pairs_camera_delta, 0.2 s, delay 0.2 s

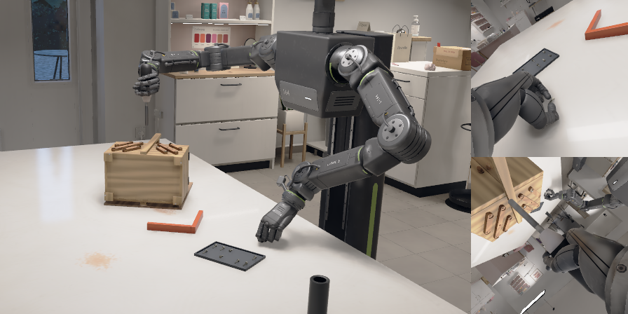R -302 -202 1862, -54 36 -76, 83 37 -41, 0, tips 14 41 101, 18 46 104, 4 29 99, -11 39 103, -23 39 91. L 81 223 1599, -20 90 40, 68 -16 71, 3, tips 15 -28 90, 15 -51 92, 5 -36 63, -8 -34 56, -18 -33 50. Base. Camera 622, 4 -97 -26

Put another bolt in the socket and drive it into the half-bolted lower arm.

R: position x=+1 y=-1 z=+0 rotation rx=+0.2 ry=+0.0 rz=-0.1 thumb thumb_x=+5 thumb_y=+16 thumb_z=-8 index index_x=-2 index_y=-18 index_z=-9 middle middle_x=+1 middle_y=-2 middle_z=-2 little little_x=+0 little_y=-2 little_z=-1 | L: position x=+0 y=+2 z=+0 grip=-2 thumb thumb_x=+0 thumb_y=-2 thumb_z=-1 index index_x=+0 index_y=+2 index_z=-1 middle middle_x=-1 middle_y=-1 middle_z=+0 ring ring_x=+0 ring_y=+0 ring_z=+0 little little_x=+0 little_y=+0 little_z=-1 | base forward=+0 left=+0 turn_left=+0.0
